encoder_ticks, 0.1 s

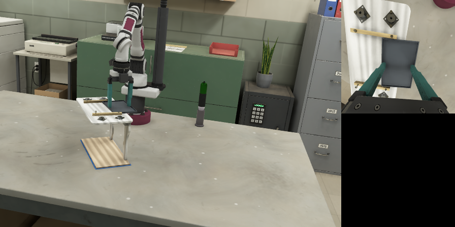R joints -6 21 97 -20 72 -52, 394 40 207, 0 0 -100, -62 79 0, 71. Camera 1778 473 669, -94 -15 -32, -19 98 9
1982,2292,3156,1822,2869,1454,71

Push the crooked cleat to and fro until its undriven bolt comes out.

1987,2297,3149,1821,2872,1424,80
